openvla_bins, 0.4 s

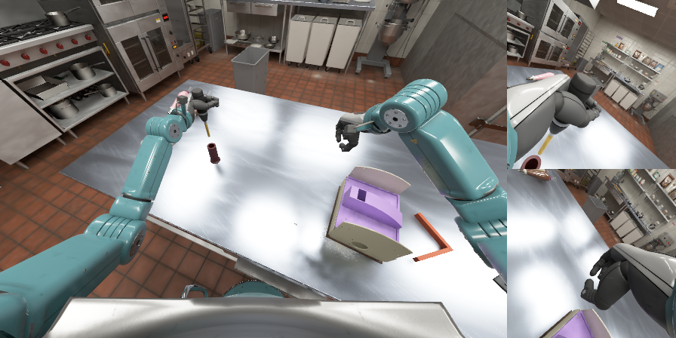R 263 -72 516, 0 61 79, 1 -79 61, 2, tips 18 34 106, 18 60 108, 6 44 74. L -135 -239 601, 81 -26 52, 53 69 -49, 0, tips 15 -43 121, 22 -48 125, 5 -42 123. Base. Head 1 52. Camera 606, 0 -62 -79

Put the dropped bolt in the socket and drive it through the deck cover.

128 128 128 128 128 128 6 128 128 128 128 128 128 128 128 128 126 105 97 128 128 128 0 128 128 128 128 128 128 128 128 128 128 128 128 128 128
